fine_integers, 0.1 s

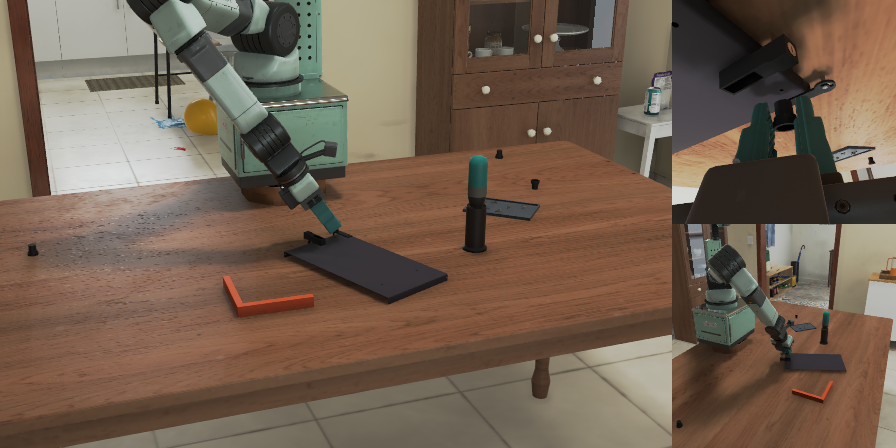R 346 2 47, 2 56 -83, -100 6 2, 19. Camera 1975 -530 685, -89 30 -35, 32 95 -1
34608,152,4656,-18230,19394,5800,1946

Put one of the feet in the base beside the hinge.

34558,214,3736,-17955,19232,5931,28
